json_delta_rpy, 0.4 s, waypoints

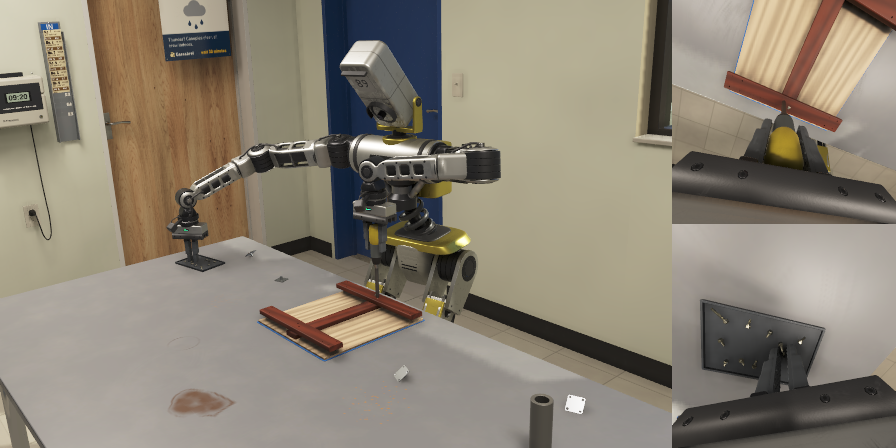R 393 -616 775, 0 0 -100, 46 -89 0, 11. L 335 136 941, 1 0 -100, 0 -100 0, 34. Base. Camera 1685 1253 1529, -70 -65 -29, -67 74 -5

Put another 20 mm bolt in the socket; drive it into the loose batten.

{"right": {"position": {"x": 0.2, "y": 0.1, "z": -0.1}, "rotation": {"roll": 0.1, "pitch": 0.2, "yaw": -0.3}, "grip": 0.06}, "left": {"position": {"x": 0.0, "y": 0.1, "z": -3.0}, "rotation": {"roll": 0.0, "pitch": -0.3, "yaw": 0.0}, "grip": 0.22}, "base": {"forward": -0.5, "left": -0.1, "turn_left": 0.0}}
